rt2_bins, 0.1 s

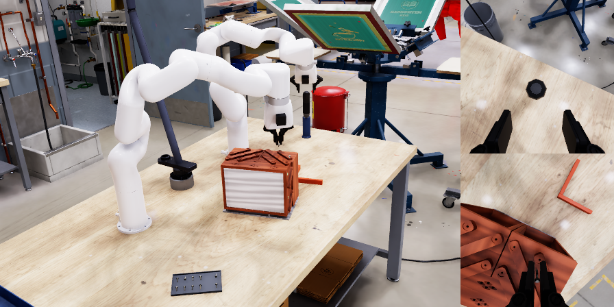R 424 93 260, -12 14 -98, 74 67 0, 6. L 219 688 270, -22 45 -87, 90 44 0, 62. Camera 1299 -1315 907, -57 73 -39, 80 59 -7

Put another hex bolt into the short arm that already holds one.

0 128 129 126 128 128 128 239 128 128 128 128 128 128 76
